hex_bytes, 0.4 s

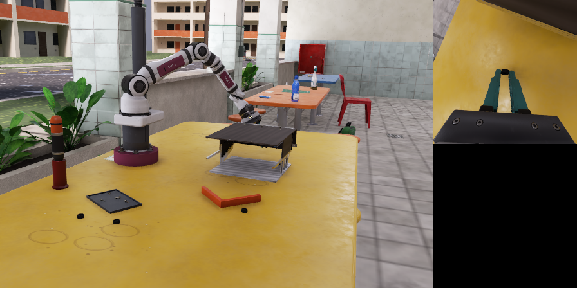R 220 393 1677, 50 78 -38, -87 47 -17, 16. Camera 1193, 1 23 97, 100 -3 0

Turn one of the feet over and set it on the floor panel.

7DE8767A57F582748AE18
